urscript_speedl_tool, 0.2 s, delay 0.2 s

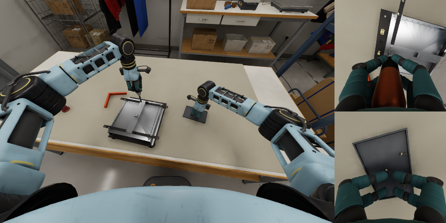R 196 610 405, 1 100 0, 56 0 83, 8, tips 19 -12 109, 19 12 109, -19 12 109, -19 -12 109. L -163 421 442, 1 100 1, 0 1 -100, 6, tips 21 10 128, 19 -12 130, -19 -2 129, -19 7 130. Base. Head 0 55. Camera 623, 0 82 57, 100 0 0

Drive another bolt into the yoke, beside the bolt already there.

speedl(in_tool([0.000, 0.000, 0.000, 0.00, 0.00, 0.00]), a=5) # right
rq_move(238) # right
set_thumb([0.000, 0.000, 0.000]) # right
set_index([0.000, 0.000, 0.000]) # right
set_middle([0.000, 0.000, 0.000]) # right
set_ring([0.000, 0.000, 0.000]) # right
speedl(in_tool([0.000, 0.000, 0.000, 0.00, 0.00, 0.00]), a=5) # left
rq_move(255) # left
set_thumb([0.000, 0.000, 0.000]) # left
set_index([0.000, 0.000, 0.000]) # left
set_middle([0.000, 0.000, 0.000]) # left
set_ring([0.000, 0.000, 0.000]) # left
set_base([0.000, 0.000, 0.00])
set_head([0.00, 0.00])
